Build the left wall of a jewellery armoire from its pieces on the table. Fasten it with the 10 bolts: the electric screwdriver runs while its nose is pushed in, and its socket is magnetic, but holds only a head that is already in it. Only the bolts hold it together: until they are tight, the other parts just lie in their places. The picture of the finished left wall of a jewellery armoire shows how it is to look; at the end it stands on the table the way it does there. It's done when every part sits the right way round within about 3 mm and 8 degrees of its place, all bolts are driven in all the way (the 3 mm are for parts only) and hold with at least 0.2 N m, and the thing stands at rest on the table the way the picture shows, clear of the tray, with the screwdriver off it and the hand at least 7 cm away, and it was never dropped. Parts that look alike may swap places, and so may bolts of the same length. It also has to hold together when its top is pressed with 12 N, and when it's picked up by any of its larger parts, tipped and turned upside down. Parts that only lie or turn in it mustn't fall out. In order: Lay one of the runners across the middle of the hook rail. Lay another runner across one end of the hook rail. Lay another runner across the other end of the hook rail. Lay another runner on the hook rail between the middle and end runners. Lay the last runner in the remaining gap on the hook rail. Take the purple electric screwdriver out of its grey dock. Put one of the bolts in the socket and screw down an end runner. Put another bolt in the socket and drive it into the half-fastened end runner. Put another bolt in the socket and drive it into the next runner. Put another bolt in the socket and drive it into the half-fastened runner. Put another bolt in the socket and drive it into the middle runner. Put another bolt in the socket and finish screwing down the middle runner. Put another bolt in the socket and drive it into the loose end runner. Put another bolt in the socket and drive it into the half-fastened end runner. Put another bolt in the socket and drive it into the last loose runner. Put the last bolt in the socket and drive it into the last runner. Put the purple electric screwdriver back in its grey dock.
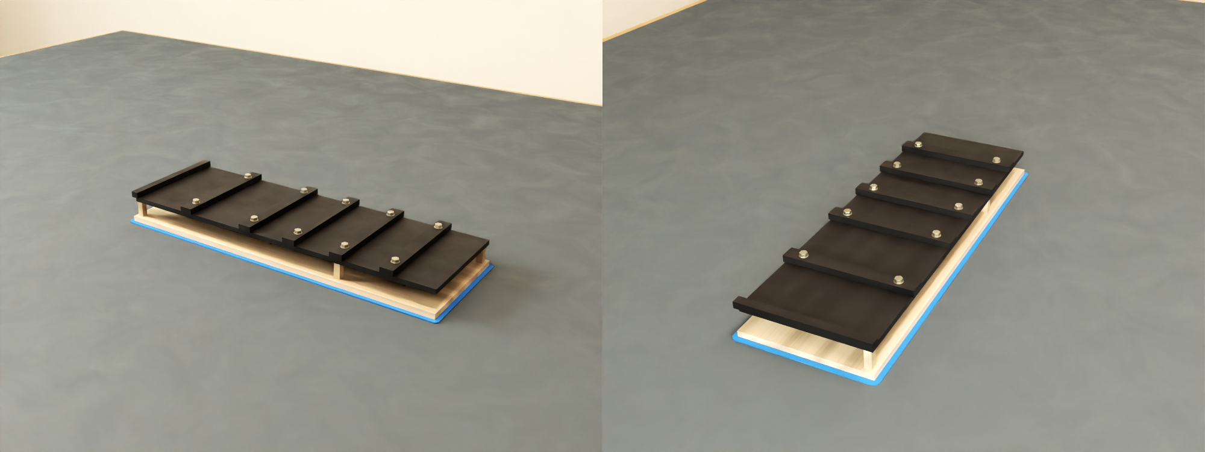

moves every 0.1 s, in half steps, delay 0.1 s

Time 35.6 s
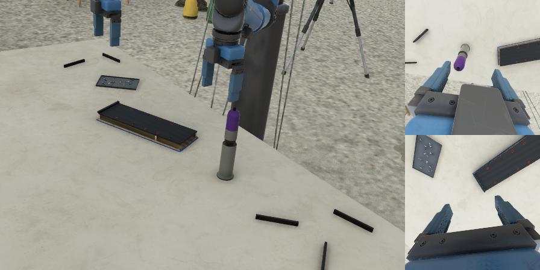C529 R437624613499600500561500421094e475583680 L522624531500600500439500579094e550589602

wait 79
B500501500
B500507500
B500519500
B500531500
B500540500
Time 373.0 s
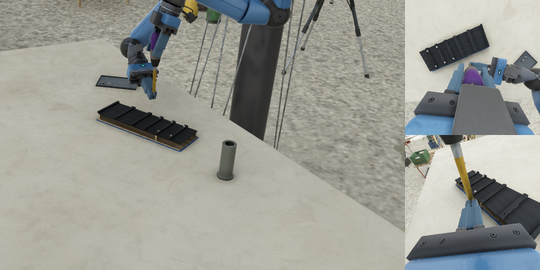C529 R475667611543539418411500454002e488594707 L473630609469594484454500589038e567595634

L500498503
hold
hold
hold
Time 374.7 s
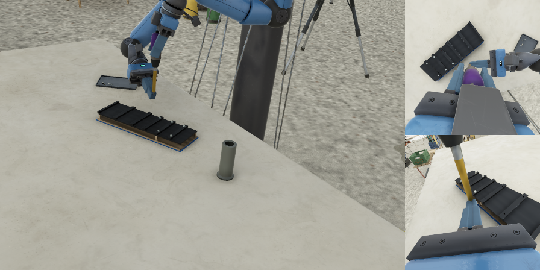C529 R475667611543539418411500454000e488594707 L473630610466594494485501599038e568595635

L499498504500536500500
L499498504500536500500
L500498503500526500500
L500498500500502500500
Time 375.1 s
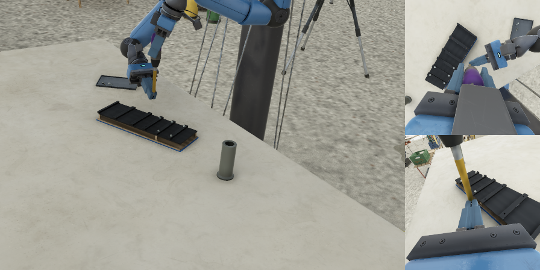C529 R475667611543539418411500454001e488594707 L473630611466594504513501599038e566595635

L500498500500488500490
L502498501499490502490
L502500501499496502490
L500498500500500500490
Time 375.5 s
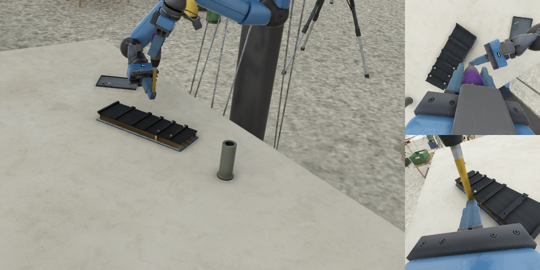C529 R475667611543539418411500454000e488594707 L473630611466594503512501599038e566595635

hold
hold
hold
hold
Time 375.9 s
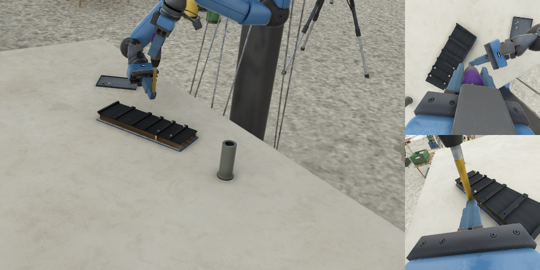C529 R475667611543539418411500454000e488594707 L473630611466594503512501599038e566595635

hold
hold
hold
hold
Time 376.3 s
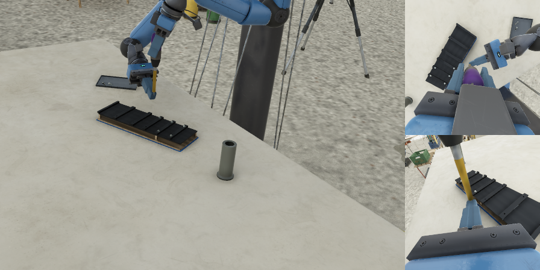C529 R475667611543539418411500454000e488594707 L473630611466594503512501599038e566595635

hold
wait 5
R500500500500500500515
R500500500500500500510
hold
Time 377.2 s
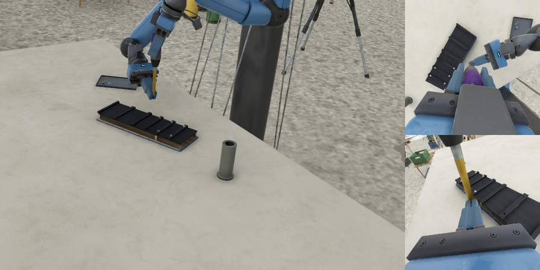C529 R475667611543539418411500454002e488594707 L473630611466594503512501599038e566595635

hold
R498496509 L500498500
R490488525
R485484539505490504497
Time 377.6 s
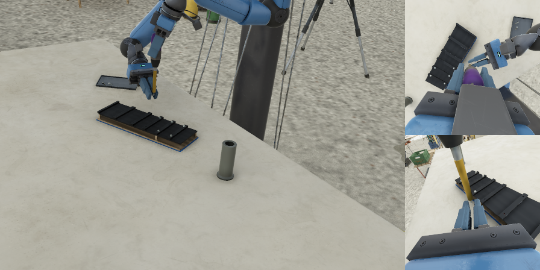C529 R475667611543539418411500454012e488594708 L473631611466594503512501599038e566595635

R483486548517470513505
R482496549528454522500 L501498493500498500500
R480506542534444529500 L500502474500494500500
R480510535534440531500 L498506453500492500500
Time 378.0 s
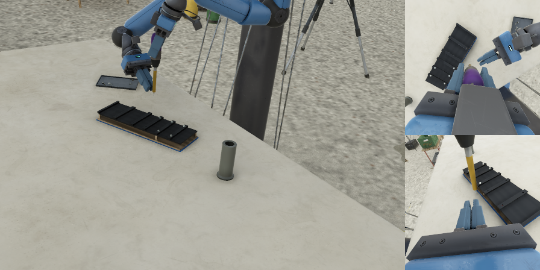C529 R471664621553552433422499437007e488594710 L473631611466594503511501599038e566595635

R480508532530440536500 L495510431500488500500
R479508534525440540500 L494512417500484500500
R476506534521440542500 L493510408499482502500
R473504532515440542500 L494510410499482502500
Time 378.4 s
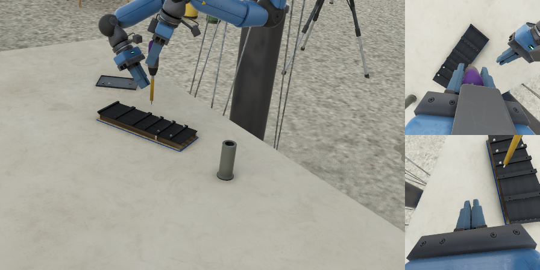C529 R467666629557578472457499410007e482592702 L472633596466594501502500600038e561595633

R472504529509440545500 L496512424498486499500
R471504528504438544500 L497512439498490499500
R470504530501438541500 L499512456
R469504527495436539500 L500510470
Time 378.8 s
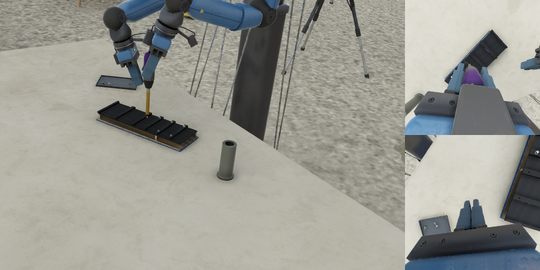C529 R460667635534594500501499400007e484592700 L471636579466594497492500600038e555594627

R470504525490436535500
R472504524487434530500
R471504521485432526500
R473506519484432523500
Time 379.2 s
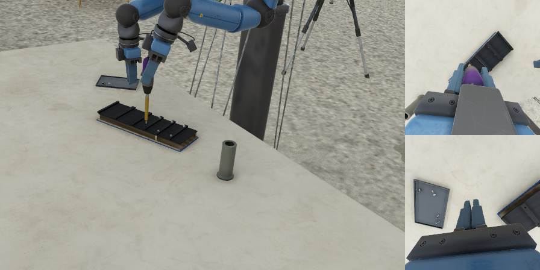C529 R454668641506600503549500413007e490594706 L471638575466594496491501600038e553594626

R473506519484430518500
R475504519483428512500
R477504520485428509500
R478504521488428506500
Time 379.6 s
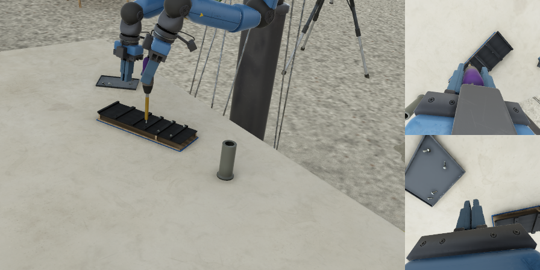C529 R448669645494599490586500450007e495595715 L471638575466594496491501600038e553594626

R479504524490428503500
R480504525490426503500
R480506525492426501500
R480508525491426498500
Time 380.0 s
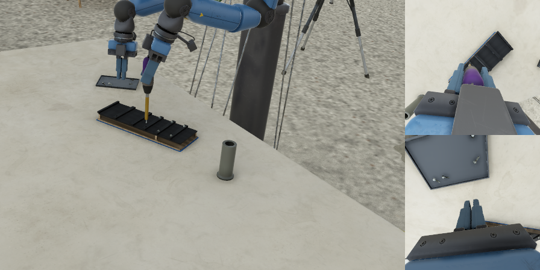C529 R443670650500598480600501503007e496595718 L471638575466594496491501600038e553594626

R482506524492426497500
R483506525494426498500
R484506528495426496500
R482508529494428495500
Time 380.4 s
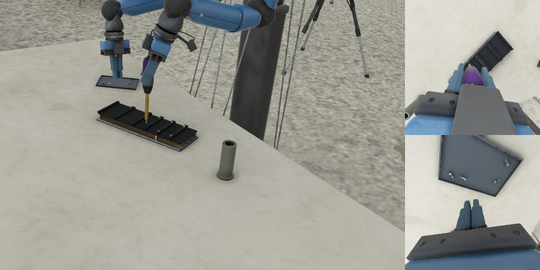C529 R439672656514597478583500555007e492595715 L471638575466594496491501600038e553594626

R482508527495430494500
R484514523496440495500
R491524515498464499500
R497528510500484500500
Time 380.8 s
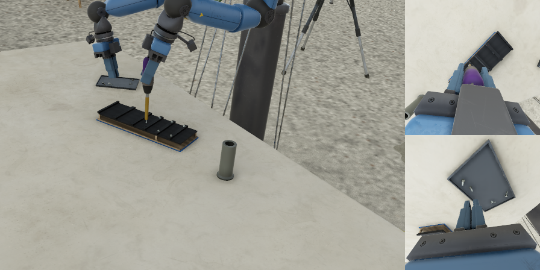C529 R435675661528595486546500589007e483593710 L471638575466594496491501600038e553594626

R501516506500494500500
hold
hold
R500500500
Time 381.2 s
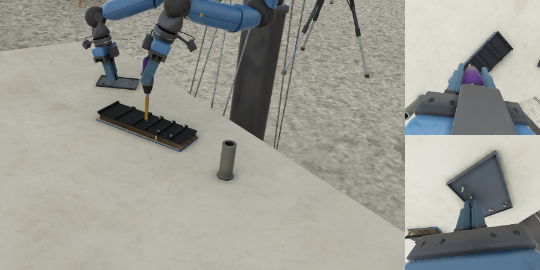C529 R435678663529595487539500592007e480593709 L471638575466594496491501600038e553594626

hold
hold
hold
hold
hold
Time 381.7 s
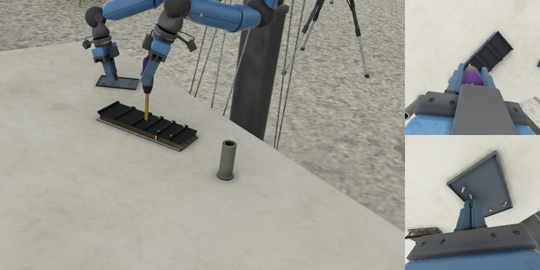C529 R434678663529595487539500592007e480593709 L471638575466594496491501600038e553594626

hold
hold
hold
hold
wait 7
